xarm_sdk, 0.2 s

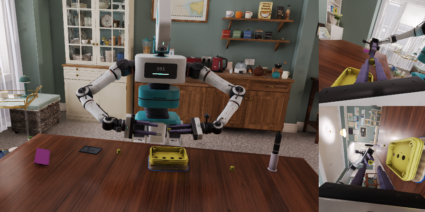R 422 -31 184, -1 99 -11, -6 -11 -99, 42. L 424 58 184, 0 -100 -9, -90 -4 44, 21. Base. Camera 1744 -77 718, -96 5 -29, 4 100 4
right.set_servo_cartesian([422.1, -30.5, 183.9, -96.1, 3.6, 0.0])
right.set_gripper_position(277)
left.set_servo_cartesian([424.2, 58.5, 184.2, 101.5, -63.6, -10.3])
left.set_gripper_position(137)
base.move(0.0, 0.0, 0.0)

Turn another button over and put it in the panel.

right.set_servo_cartesian([420.0, -32.5, 188.8, -90.7, 9.8, 0.1])
left.set_servo_cartesian([421.0, 33.7, 189.2, 90.6, -60.3, -0.6])
left.set_gripper_position(108)
